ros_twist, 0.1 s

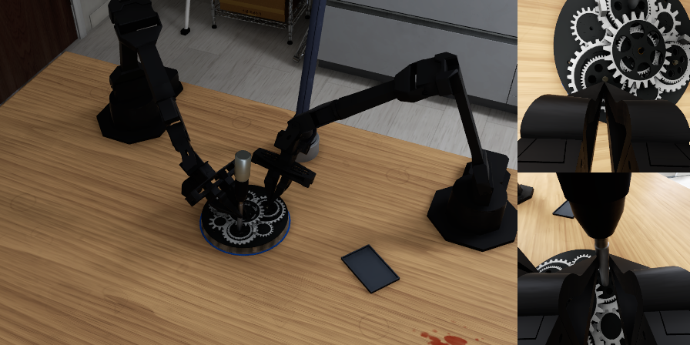R 344 -8 86, 24 81 -54, 96 -26 3, 11. L 241 24 43, 37 -16 -92, -4 -99 16, 0. Camera 1323 502 1231, -66 -31 -68, -41 91 -1

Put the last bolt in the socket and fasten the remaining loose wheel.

right_twist: {linear: {x: 0.000, y: 0.000, z: 0.000}, angular: {x: 0.00, y: 0.01, z: -0.02}}
right_gripper: {position: 0.001}
left_twist: {linear: {x: 0.000, y: 0.000, z: 0.000}, angular: {x: 0.00, y: 0.00, z: 0.00}}
left_gripper: {position: 0.000}
